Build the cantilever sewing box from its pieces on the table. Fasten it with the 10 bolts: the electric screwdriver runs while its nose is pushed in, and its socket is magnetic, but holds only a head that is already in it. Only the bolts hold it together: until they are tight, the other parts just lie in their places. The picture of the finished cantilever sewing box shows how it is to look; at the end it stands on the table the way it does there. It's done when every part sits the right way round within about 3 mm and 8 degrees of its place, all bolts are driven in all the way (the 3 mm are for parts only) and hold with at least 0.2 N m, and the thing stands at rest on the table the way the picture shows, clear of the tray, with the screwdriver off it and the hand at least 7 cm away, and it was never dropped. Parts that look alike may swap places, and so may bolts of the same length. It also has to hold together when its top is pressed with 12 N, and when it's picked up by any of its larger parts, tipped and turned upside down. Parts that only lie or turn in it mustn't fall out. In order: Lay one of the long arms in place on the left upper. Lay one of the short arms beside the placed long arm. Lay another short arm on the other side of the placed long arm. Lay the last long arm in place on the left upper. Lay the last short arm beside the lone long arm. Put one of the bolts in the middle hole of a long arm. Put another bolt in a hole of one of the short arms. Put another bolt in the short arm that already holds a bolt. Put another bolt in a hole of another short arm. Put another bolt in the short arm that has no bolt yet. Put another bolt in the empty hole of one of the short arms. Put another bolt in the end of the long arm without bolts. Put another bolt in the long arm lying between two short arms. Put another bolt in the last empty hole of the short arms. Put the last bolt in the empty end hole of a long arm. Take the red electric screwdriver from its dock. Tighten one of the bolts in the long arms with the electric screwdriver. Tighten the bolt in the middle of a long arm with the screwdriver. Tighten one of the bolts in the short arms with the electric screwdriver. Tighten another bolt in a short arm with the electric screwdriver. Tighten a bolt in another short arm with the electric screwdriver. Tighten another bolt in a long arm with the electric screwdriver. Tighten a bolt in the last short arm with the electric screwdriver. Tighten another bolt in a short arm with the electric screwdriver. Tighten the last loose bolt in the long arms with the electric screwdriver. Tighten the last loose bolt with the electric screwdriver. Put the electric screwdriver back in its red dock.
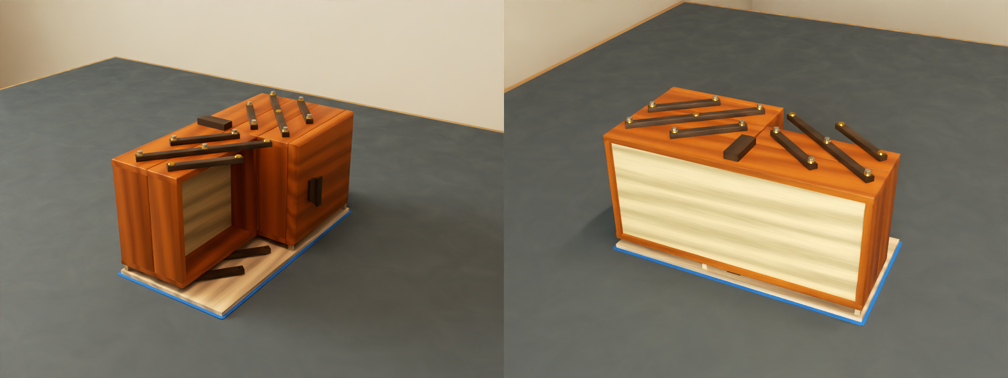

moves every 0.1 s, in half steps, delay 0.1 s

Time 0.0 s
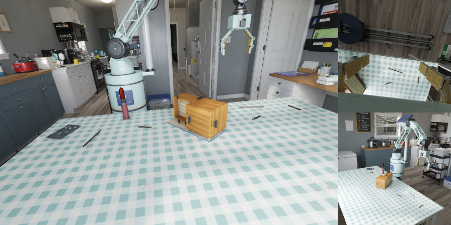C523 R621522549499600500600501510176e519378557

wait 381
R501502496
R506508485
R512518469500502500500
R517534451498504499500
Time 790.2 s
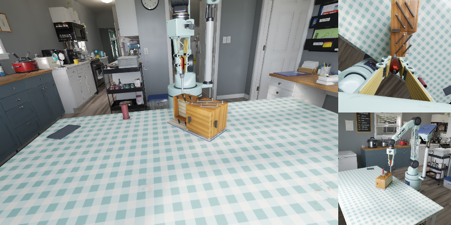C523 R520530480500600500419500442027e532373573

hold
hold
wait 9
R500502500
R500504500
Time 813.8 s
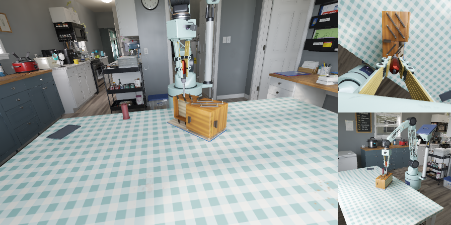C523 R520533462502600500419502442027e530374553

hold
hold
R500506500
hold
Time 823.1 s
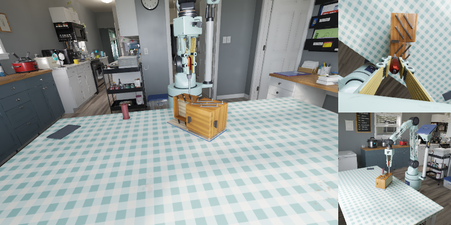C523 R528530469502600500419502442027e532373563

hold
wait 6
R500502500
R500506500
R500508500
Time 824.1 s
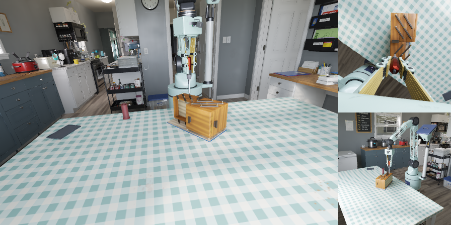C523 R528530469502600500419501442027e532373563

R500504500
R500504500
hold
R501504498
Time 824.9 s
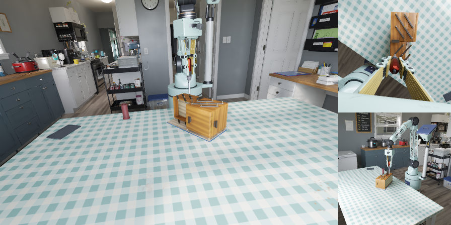C523 R528532469502600500419502442027e532373562

hold
hold
R500506500
hold
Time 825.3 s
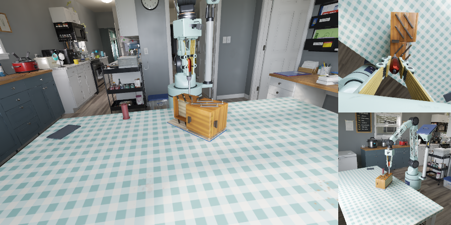C523 R528532469502600500419502442027e532373562

hold
hold
hold
hold
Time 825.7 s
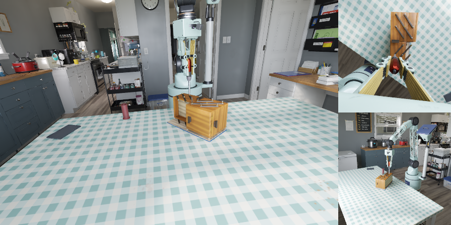C523 R528532469502600500419502442027e532373562

hold
hold
hold
hold
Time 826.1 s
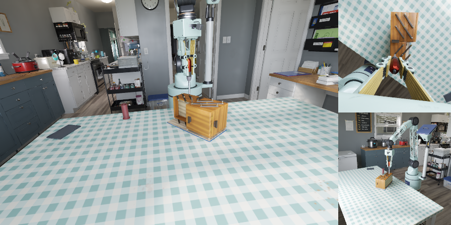C523 R528532469502600500419502442027e532373562

hold
hold
hold
hold
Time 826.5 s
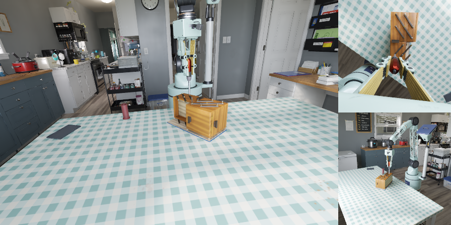C523 R528532469502600500419502442027e532373562

hold
R500506500
hold
hold
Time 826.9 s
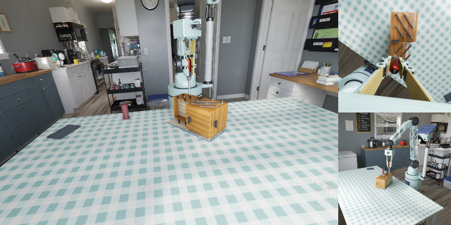C523 R528533470502600500419502442027e532373562

hold
hold
hold
R500506500
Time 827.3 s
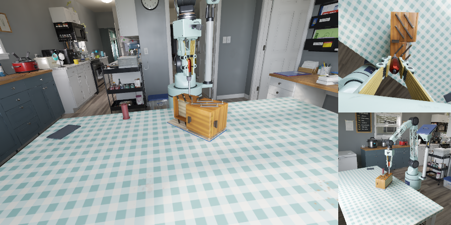C523 R528533469502600500419502442027e532373561

hold
hold
R501506498
hold
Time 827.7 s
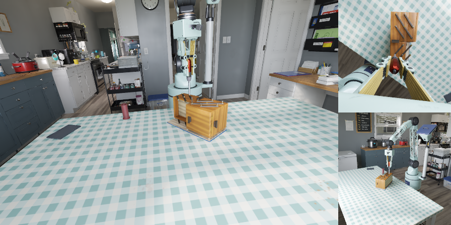C523 R528533469502600500419502442027e532373561

hold
hold
hold
R500506500
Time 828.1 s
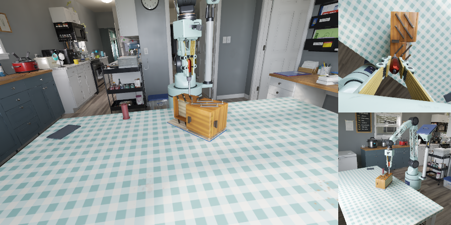C523 R528533469502600500419502442027e532373561

hold
hold
hold
hold
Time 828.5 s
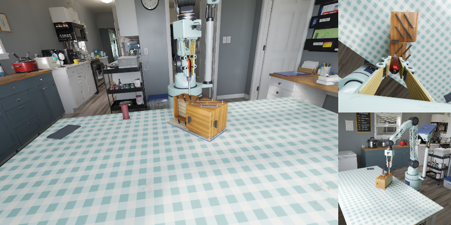C523 R528533469502600500419502442027e532373561

hold
R500506500
hold
hold
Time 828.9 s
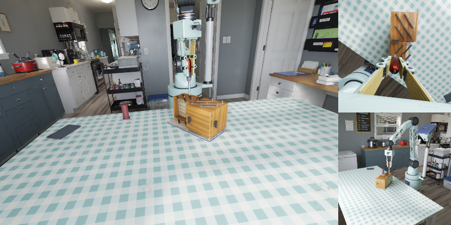C523 R528533469502600500419502442027e532373561

R500506500
hold
hold
hold
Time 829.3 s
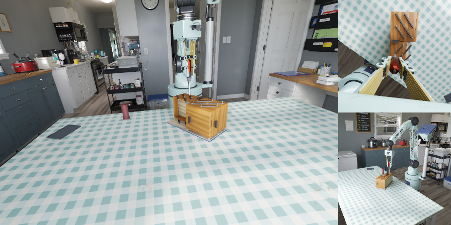C523 R528533469502600500419502441027e532373561

hold
hold
hold
hold
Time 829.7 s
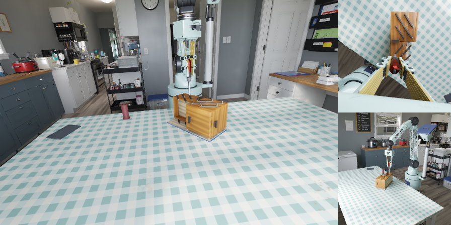C523 R528533469502600500419502442027e532373561

hold
hold
hold
hold
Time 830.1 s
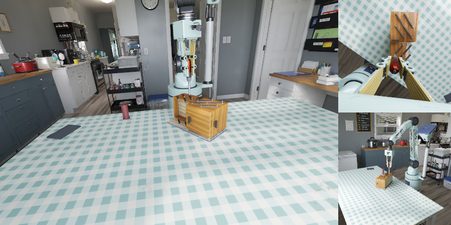C523 R528533469502600500419502442027e532373561

hold
hold
hold
hold
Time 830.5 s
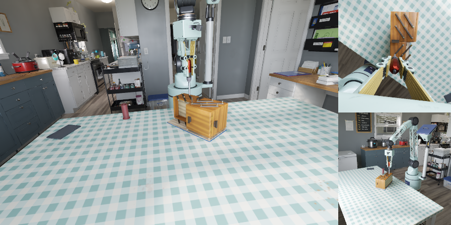C523 R528533469502600500419502442027e532373561

hold
hold
hold
hold
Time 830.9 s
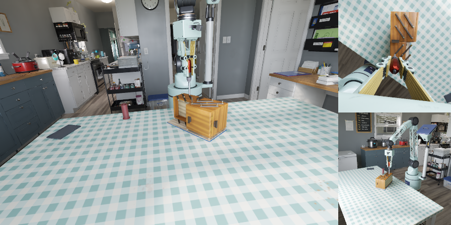C523 R528533469502600500419502442027e532373561

hold
hold
R500502500
R500496500
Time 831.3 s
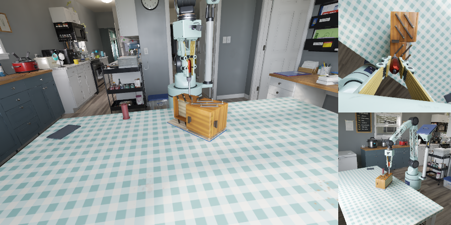C523 R528533469502600500419502442027e532373561

R500490500
R500484497
R500474490
R498478474
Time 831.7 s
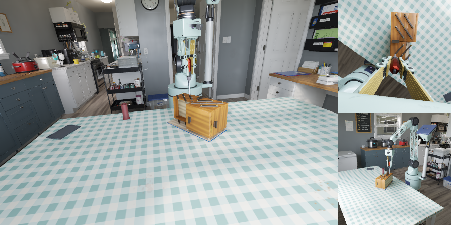C523 R528531469502600500419502442027e532373563

R497490452502500501500
R497498439
R499502443
R498504457
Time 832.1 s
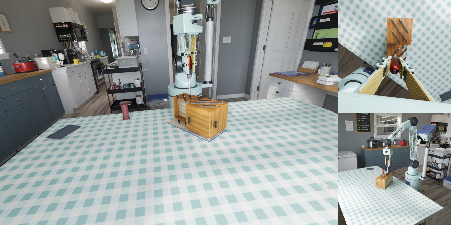C523 R528528458502600502419502442027e532375552

R500506476
R500504490
hold
hold
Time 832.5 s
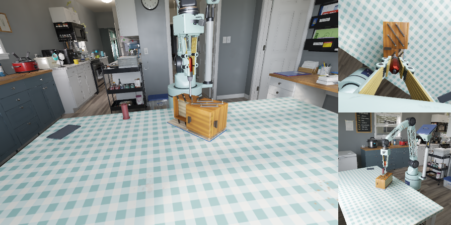C523 R528530454502600500419502442027e531375549

hold
hold
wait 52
R502500497
R506500492
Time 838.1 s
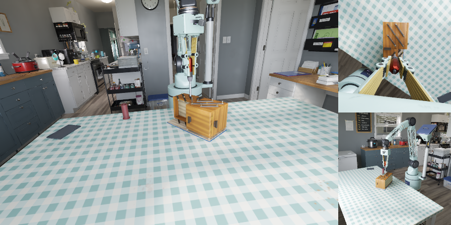C523 R528530454502600500419501442027e532375549

R508500489
R507500490
R505502493
R502504497
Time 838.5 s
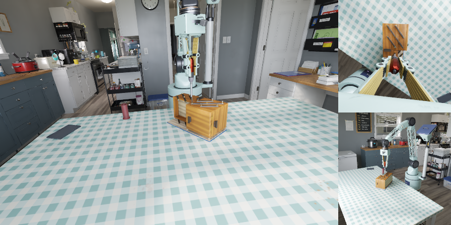C523 R529530451501600501419501442027e532376547

R501506498
R500504500
R500506500
R500506500
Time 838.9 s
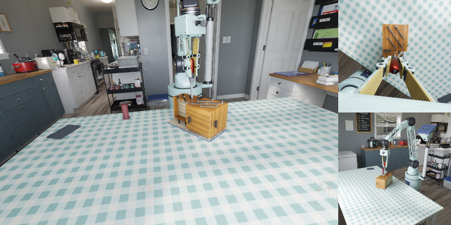C523 R529531451502600500419502442027e532376546

R500508500
R500508500
R500508500
R500508500
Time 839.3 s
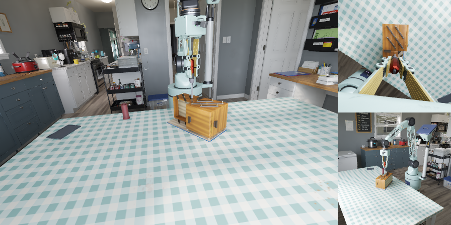C523 R529532451502600500419501442027e532376546

hold
R499508502
hold
hold
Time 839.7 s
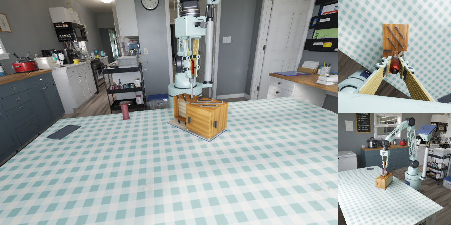C523 R529532451502600500419501442027e532376546

hold
hold
hold
hold
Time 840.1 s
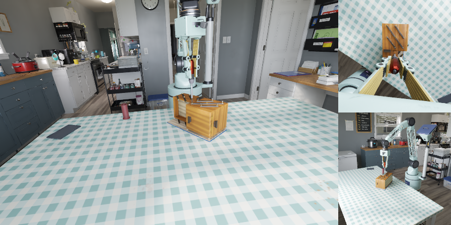C523 R529532451501600500419501442027e532376545

R500506500
hold
hold
hold
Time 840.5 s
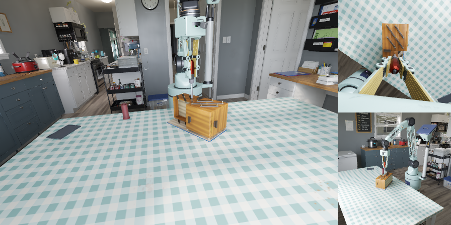C523 R529532451501600500419501442027e532376545

hold
hold
hold
R500506500
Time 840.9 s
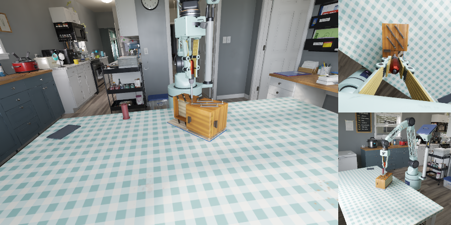C523 R529532451501600500419501442027e532376545

hold
hold
R500506500
hold
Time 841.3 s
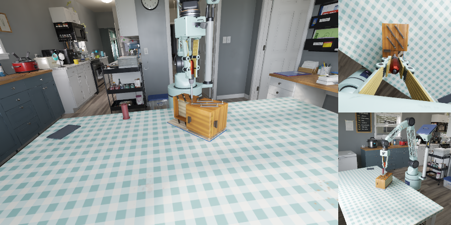C523 R529532451502600500419501442027e532376545

hold
hold
hold
R500506500
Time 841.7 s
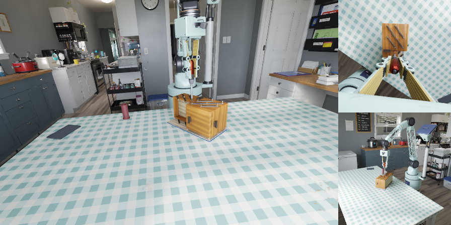C523 R529533451502600500419501442027e532376545

hold
hold
R500506500
hold
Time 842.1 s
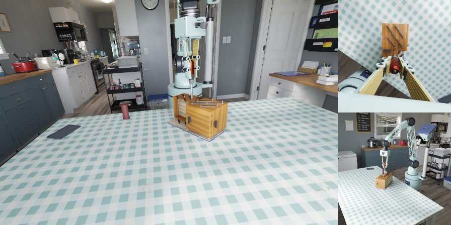C523 R529533451502600500419501442027e532376545

hold
R500506500
hold
hold
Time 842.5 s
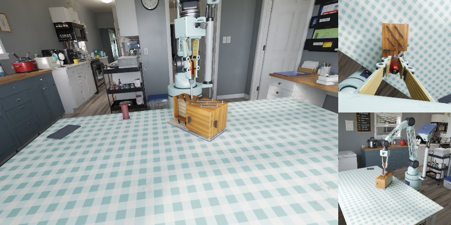C523 R529533451502600500419502442027e532376545

R500506500
hold
hold
R500506500
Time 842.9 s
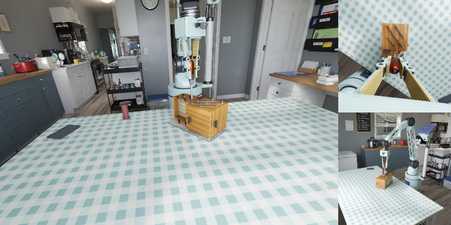C523 R529533451502600500419502442027e532376545

hold
hold
R500506500
hold
